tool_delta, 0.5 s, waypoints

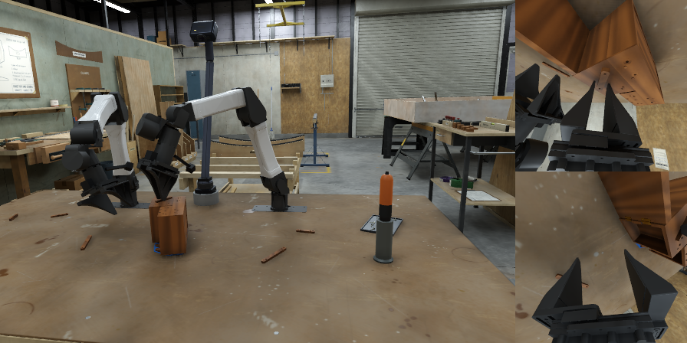R -429 331 1072, 39 91 -15, 85 -42 -31, 75. L -294 291 1039, -32 88 -35, 76 2 -64, 21. Camera 419, -1 21 98, 100 3 0

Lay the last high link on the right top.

R508389457521473529500 L498518479508503511500
